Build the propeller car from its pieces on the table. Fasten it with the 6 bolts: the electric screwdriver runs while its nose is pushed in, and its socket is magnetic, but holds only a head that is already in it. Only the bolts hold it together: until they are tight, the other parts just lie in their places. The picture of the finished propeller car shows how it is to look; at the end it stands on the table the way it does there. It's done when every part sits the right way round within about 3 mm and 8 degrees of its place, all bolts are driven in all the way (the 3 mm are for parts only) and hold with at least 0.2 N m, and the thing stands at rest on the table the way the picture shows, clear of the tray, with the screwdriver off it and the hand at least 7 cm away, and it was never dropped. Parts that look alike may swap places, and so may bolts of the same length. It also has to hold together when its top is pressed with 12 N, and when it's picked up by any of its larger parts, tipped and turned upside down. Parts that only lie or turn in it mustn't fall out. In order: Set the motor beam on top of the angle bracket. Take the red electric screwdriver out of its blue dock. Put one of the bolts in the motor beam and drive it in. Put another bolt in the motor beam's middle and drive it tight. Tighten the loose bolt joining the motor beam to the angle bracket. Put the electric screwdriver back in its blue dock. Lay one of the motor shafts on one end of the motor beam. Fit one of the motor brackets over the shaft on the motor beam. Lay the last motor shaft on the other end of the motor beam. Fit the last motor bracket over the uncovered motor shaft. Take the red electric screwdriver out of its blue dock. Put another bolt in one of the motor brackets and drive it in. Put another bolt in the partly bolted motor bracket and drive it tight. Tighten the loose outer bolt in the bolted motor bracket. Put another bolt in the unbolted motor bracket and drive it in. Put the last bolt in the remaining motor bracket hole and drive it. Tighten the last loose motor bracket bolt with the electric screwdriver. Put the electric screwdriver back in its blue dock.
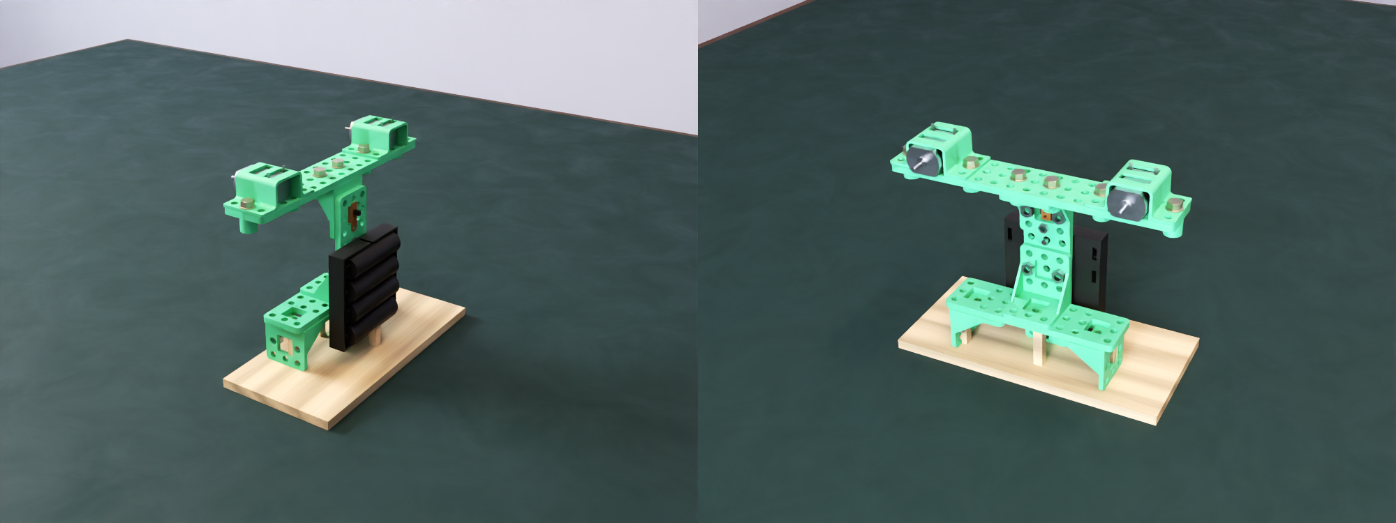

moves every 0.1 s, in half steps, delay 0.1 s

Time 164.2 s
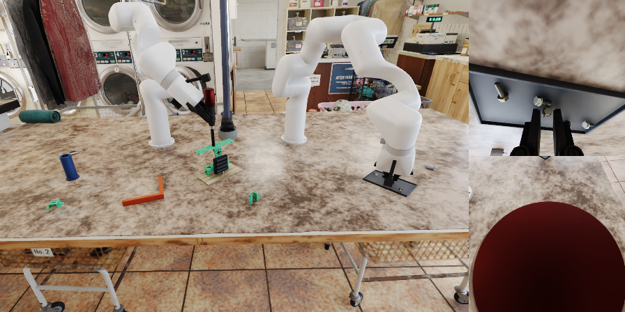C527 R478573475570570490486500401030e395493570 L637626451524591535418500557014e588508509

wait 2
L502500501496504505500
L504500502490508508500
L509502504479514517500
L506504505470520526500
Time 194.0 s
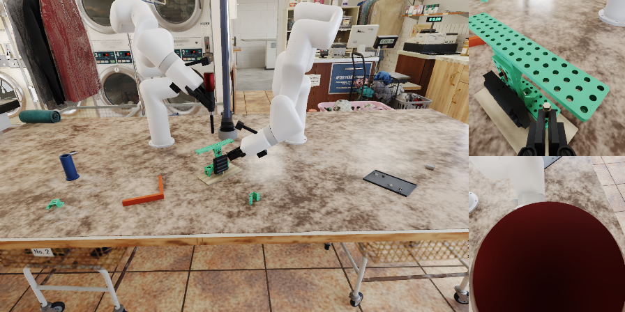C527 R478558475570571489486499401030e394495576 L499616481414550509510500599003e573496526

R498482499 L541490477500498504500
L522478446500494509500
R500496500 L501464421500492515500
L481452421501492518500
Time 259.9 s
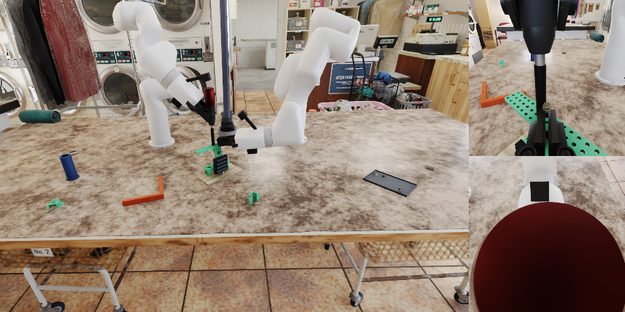C527 R478572475570571489486499401030e399494573 L487598475401512511511500599003e586503515

R500490500
R500484500
R501478498 L504508502
R501476498 L502504501
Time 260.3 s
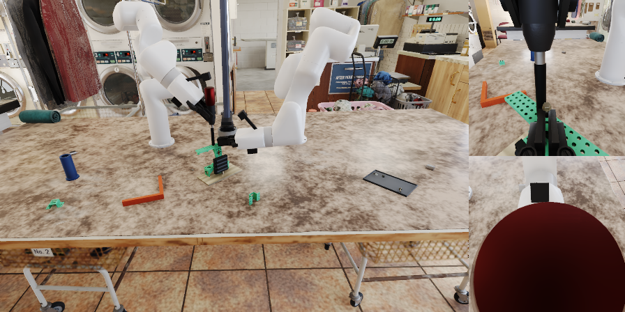C527 R478570475570571489486499401030e398494574 L487598475401512511511500599003e586503515

R500480500 L500498500
R500476500 L500494500
R500468500 L503488499
R498460499 L507484499
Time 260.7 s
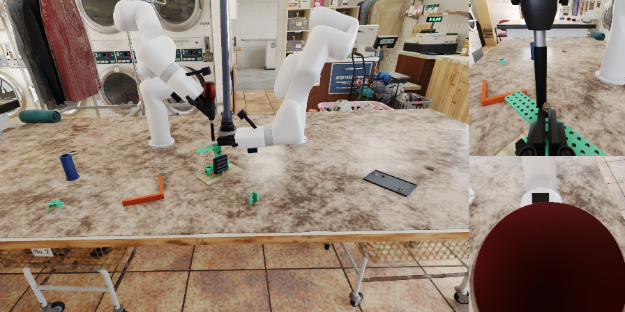C527 R478567475570571489486499401030e398494575 L487597475402514511511500599003e585502517

R498456499 L505482498499496497500
R498458499 L497480497499492493500
R500466500 L486482496499488488500
R500478500 L478488496499488488500
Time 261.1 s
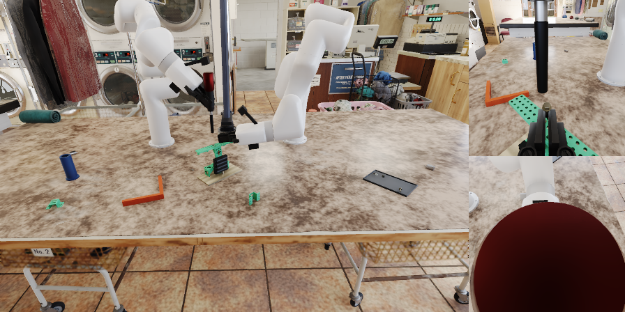C527 R478557475570571489486499401030e397496579 L487593475402517507507500600003e579496526

R501486498 L475492497499492493500
L483496499
L489498499500498500500
L495498502
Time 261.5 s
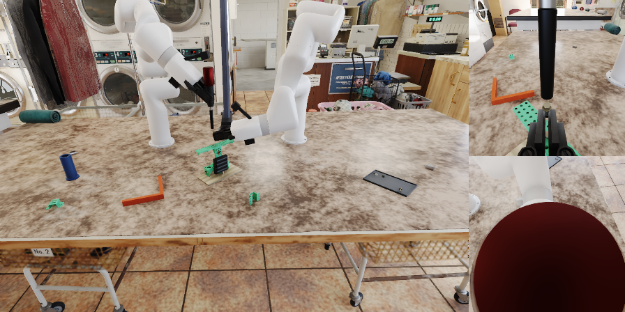C527 R478555475570571489486499401030e398496579 L483592474402522502502500600003e576495529

hold
hold
hold
hold
hold
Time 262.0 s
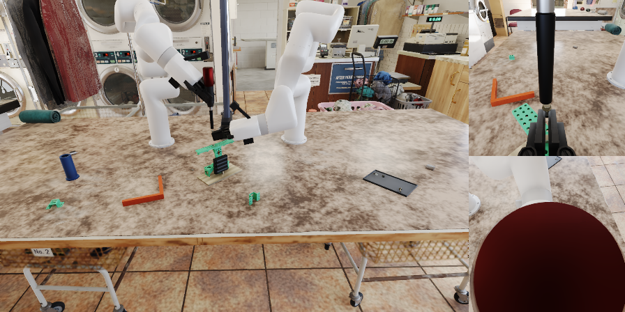C527 R478555475570571489486499401030e398496579 L483592474402522502502500600003e576495529

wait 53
L501498498
L501494498
L503492497
L503492499
L501492498
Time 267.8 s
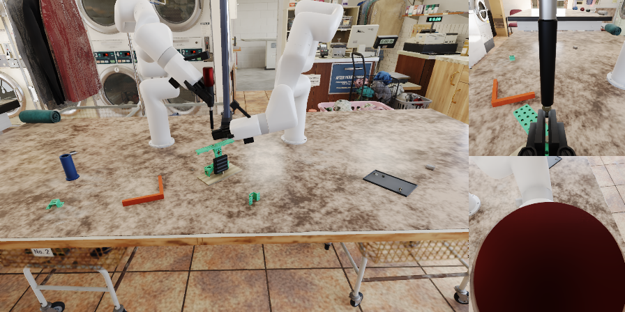C527 R478555475570571489486499401030e398496579 L483591474402522502502500600003e575494531

L497494501
L496496500
R499500502 L496496500
hold
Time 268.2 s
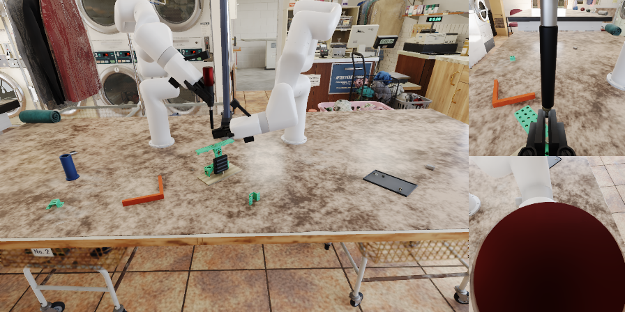C527 R478555475570571489486499401030e398496579 L483590474402522501502500600003e574494532

hold
L500498500
L502498501
hold
hold
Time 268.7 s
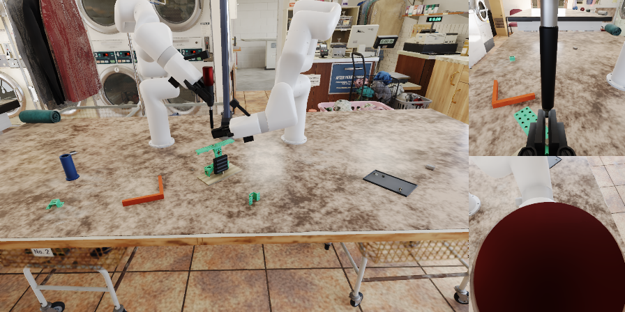C527 R478555475570571489486499401030e397496579 L483589474402522502502500600003e574494533

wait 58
L499500502
L500500504
hold
hold
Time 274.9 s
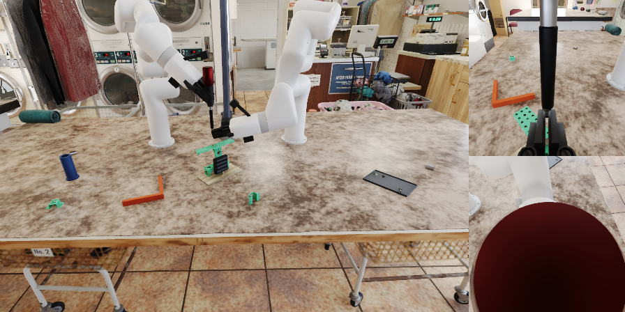C527 R478555475570571490486499401030e397496579 L483590475402522501502500600003e573494533

hold
L500498500
L501498498
hold
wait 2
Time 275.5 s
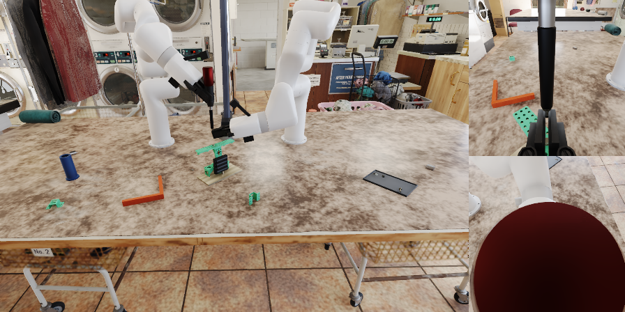C527 R478555475570571489486499401030e397496579 L483589474402522502502500600003e573494533

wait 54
L500496500
L500494500
L500492500
L500492500
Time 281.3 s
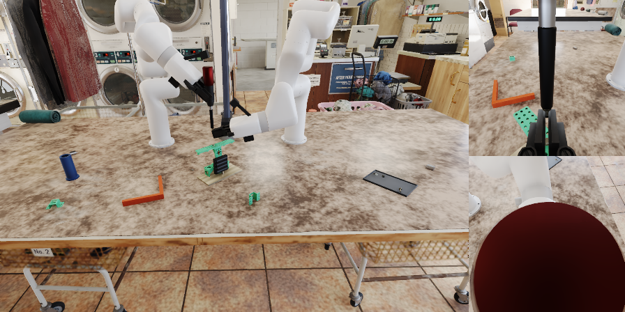C527 R478555475570571489486499401030e397496579 L483589474403522501501500600003e573493533

L500492500
hold
L499494497
L499494497
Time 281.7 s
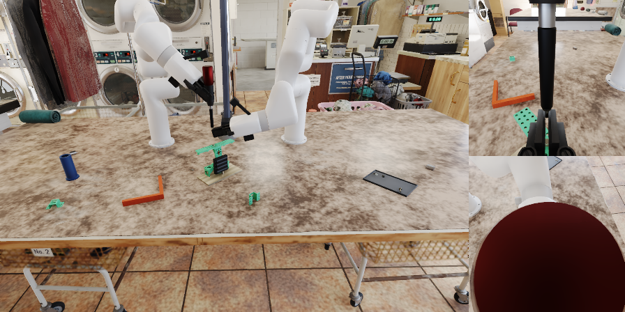C527 R478554475570570490486499401030e397496579 L483588474403523501502500600003e572493535

hold
L502496501
hold
L500496500
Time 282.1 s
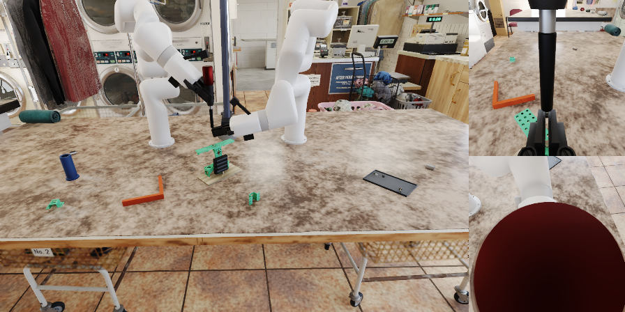C527 R478554475570570489486499401030e397496579 L483588474403522501502500600003e571493535

hold
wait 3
L500498500
L500502500
L500504500
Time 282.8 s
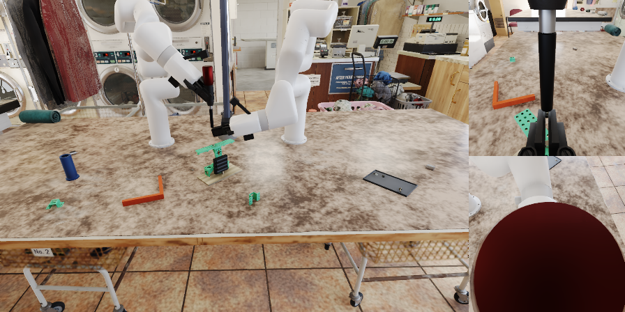C527 R478554475570571489486499401030e397496579 L483588474402522502502500600003e572493535

hold
hold
L500498500
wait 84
L500500500500500500514
L500500500500500500506
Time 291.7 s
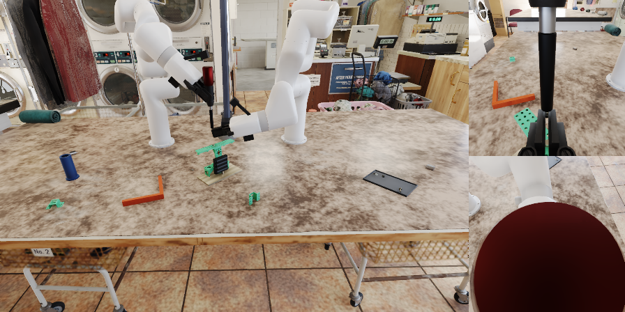C527 R478555475570571489486499401030e397496579 L483588474402522502502500600003e572493534

R502504501 L503502499
R504504502 L511502501
R506510505 L524506496
R510520511 L538512489499500497500
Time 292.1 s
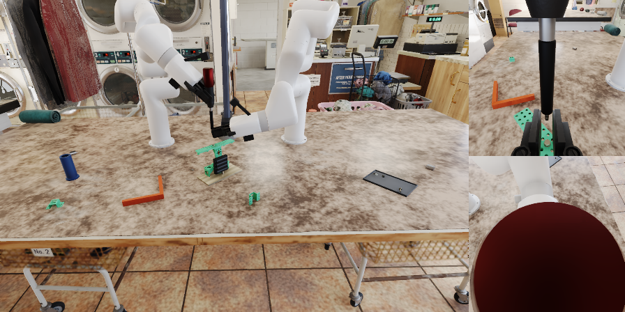C527 R478556475570571489486499401030e397496579 L484588474402522502502500600013e573493534

R512530512 L553520476499500493500
R513534510 L563530463501502489500
R509532509 L567542458500504487500
R506528505 L566554466499506484500
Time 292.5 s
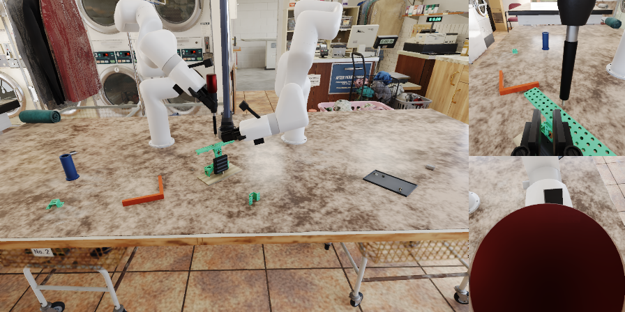C527 R481563478570571490486499401030e398495577 L496594468404528502503500600012e579495529

R502526501 L556562488499506482500
R500516500 L539564520500506480500e518510484
R500506500 L519562550500506480500
R500502500 L502554567499504482500
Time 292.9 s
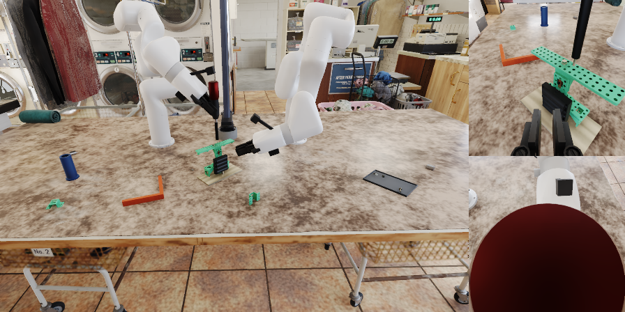C527 R481568478570571489486499401030e398495576 L506607469408540507507500600012e583498524

L488544569499504484500
L482530558499504488500
L479520541498502490500
L474512523
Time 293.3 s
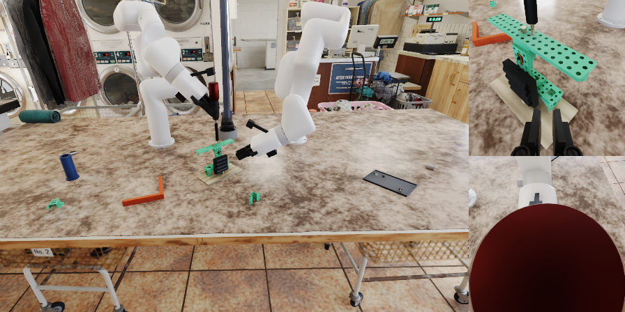C527 R482568478570571489486499401030e398494576 L504615482413548509510500599012e579496527

L471504511
L471502506501500498500
L469500506
L472500505
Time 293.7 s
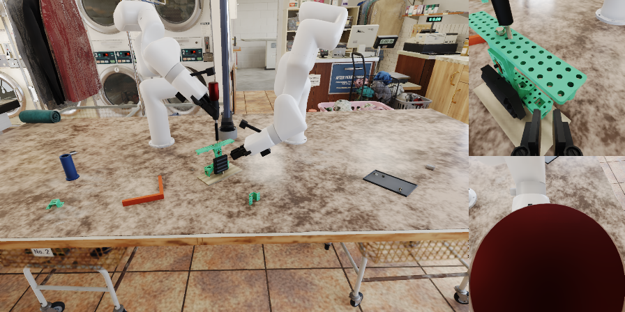C527 R482568478570571489486499401030e398495576 L499616484414550509510501599012e578496526

L478500501500500500500
L485500500
L493500501
L496500500
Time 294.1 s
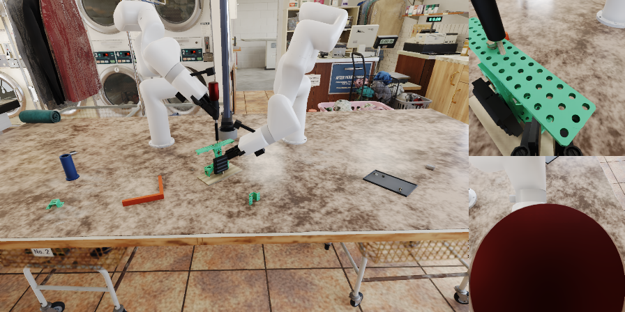C527 R482568478570571489486499401030e398495576 L494616484414550509510500599012e577497524

hold
hold
hold
hold
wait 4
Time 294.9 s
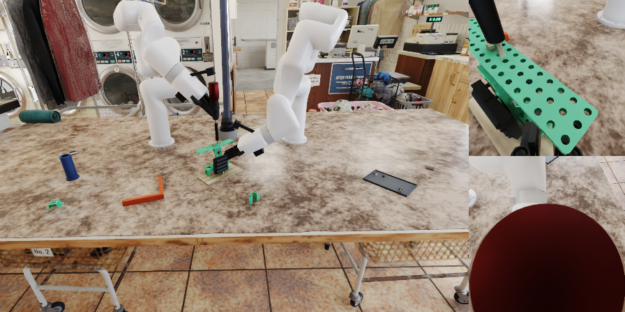C527 R482568478570571489486499401030e398495576 L493616484414550509510500599012e577497523

hold
hold
hold
hold
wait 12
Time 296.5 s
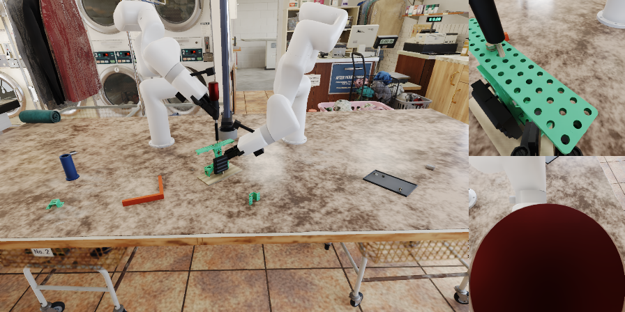C527 R482568478570571489486499401030e398495576 L493616484414550509510500599012e577497523

hold
hold
hold
hold
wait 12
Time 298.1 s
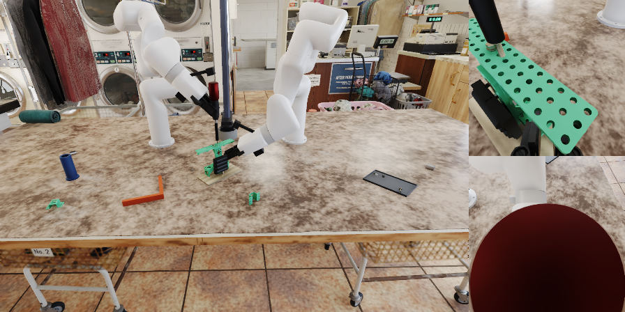C527 R482568478570571489486499401030e398495576 L493616484414550509510500599012e577497523

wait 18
R500500500
hold
R499502502
R499504502
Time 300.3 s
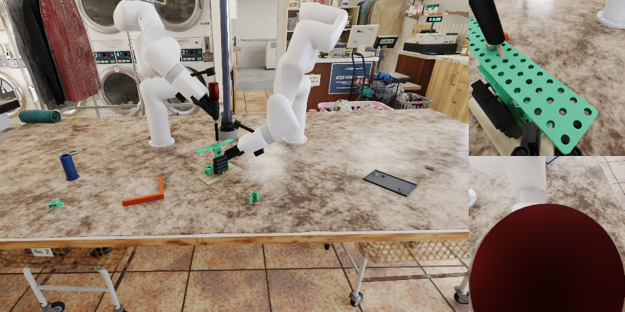C527 R482568478570571489486499401030e398494576 L493616484414550509510500599012e577497523

hold
R500502500
R500502500
R500504500
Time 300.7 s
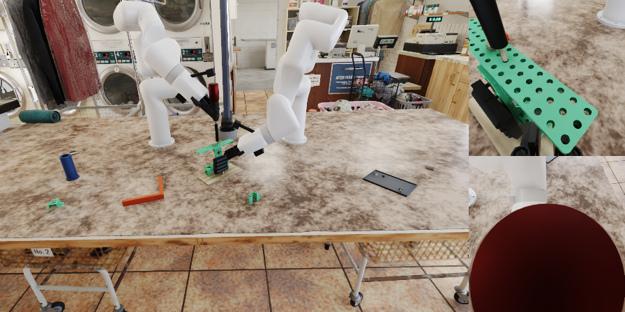C527 R482569478570571489486499401030e398494575 L493616484414550509510500599012e577497523

hold
R500502500
R498502499
R497504501
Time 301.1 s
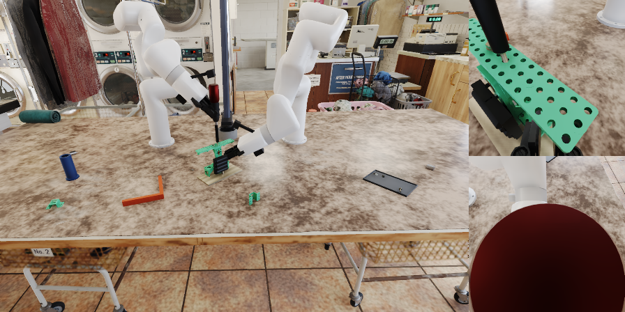C527 R482570478570571490486499401030e398494575 L493616484414550509510500599012e577497523

R498504499
R500504500
R500504500
hold
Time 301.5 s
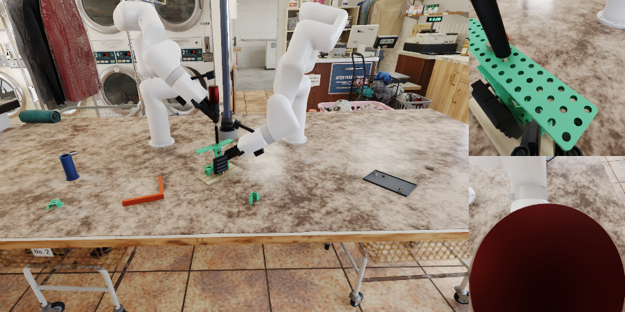C527 R481571478570571490486499401030e398494575 L493616484414550509510500599012e577497523

R500504500
hold
hold
R500502500
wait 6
Re515500507
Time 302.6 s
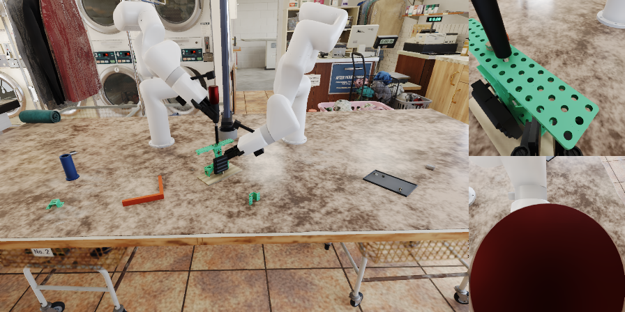C527 R481571478570571490486499401030e398494575 L493616484414550509510500599012e577497523

hold
hold
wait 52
L500502500
R500504500 L499506502
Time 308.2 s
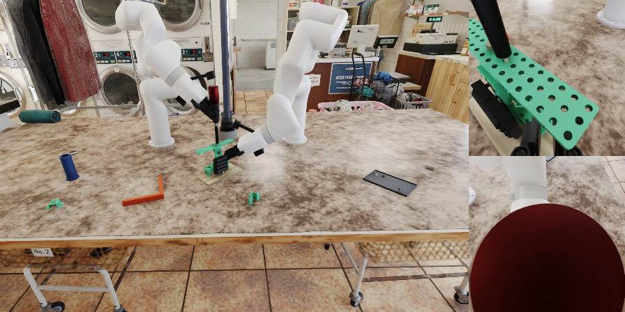C527 R481571478570571490486499401030e400494576 L493616484414550509510500599012e577497523

R500506500 L501508503
R500508500 L502510501
R499510502 L504510502
R499512502
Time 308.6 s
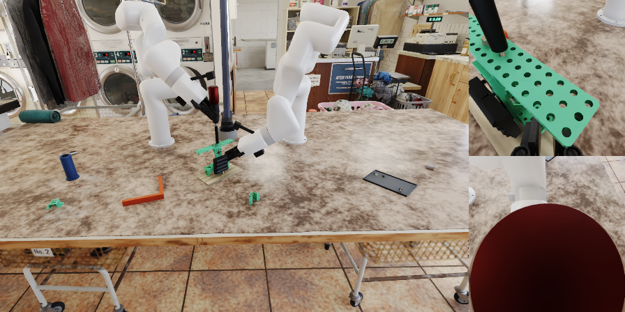C527 R481572478570571490486499401030e400494575 L493618485414550509510500599012e578498522

L503508503
R501510503
hold
hold
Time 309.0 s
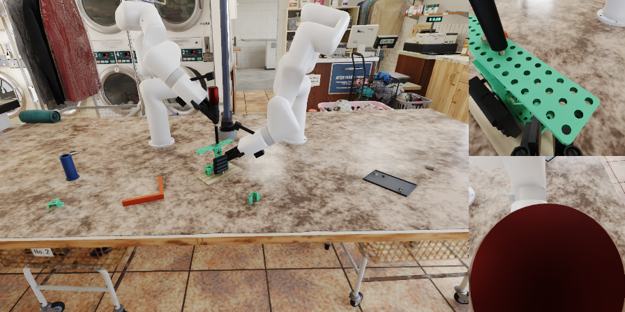C527 R481572478570571489486499401030e400494575 L493618485414549509511501599012e578498521

hold
R499510502
hold
hold
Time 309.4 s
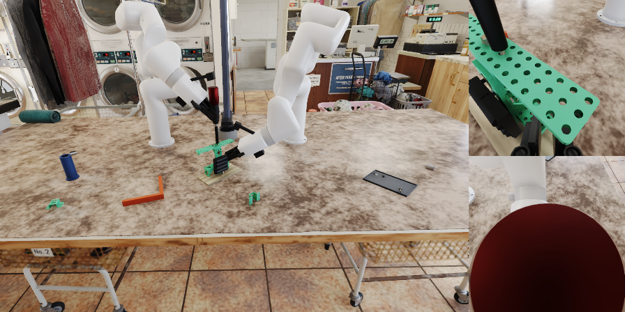C527 R481572478570571489486499401030e400494575 L493618485413549509511501599012e578498521

hold
R502510501
hold
hold
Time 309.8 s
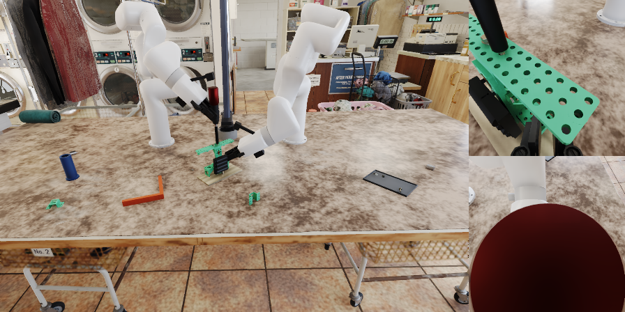C527 R481573478570571489486499401030e400494575 L493618485413549509511501599012e578498521

R499510502
hold
hold
hold
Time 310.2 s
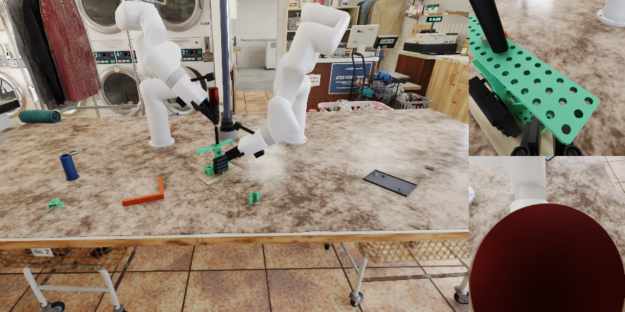C527 R481573478570570489486499401030e400494575 L493618485413549509511501599012e578498521

R502510501
hold
hold
R499508502
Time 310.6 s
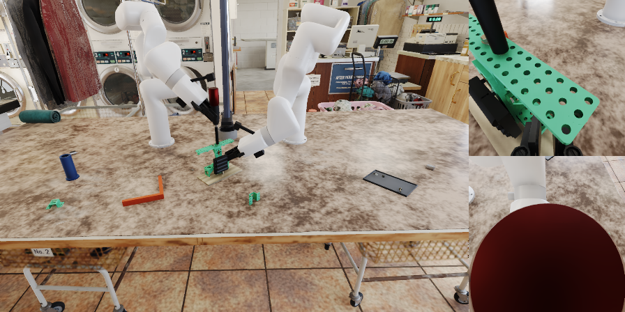C527 R481573478570571490486499401030e400494575 L493618485413549509511501599012e578498521

hold
R499510502
hold
hold
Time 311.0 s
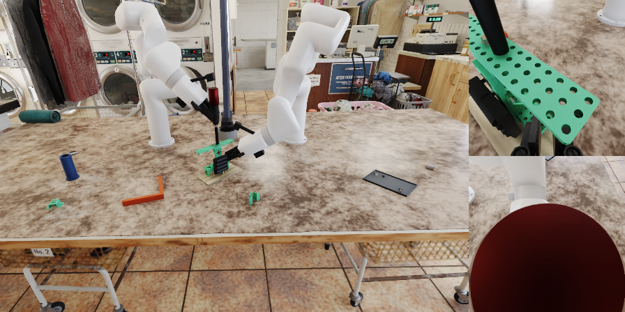C527 R481573478570570489486499401030e400494575 L493618485413549509511501599012e578498521

hold
hold
hold
hold
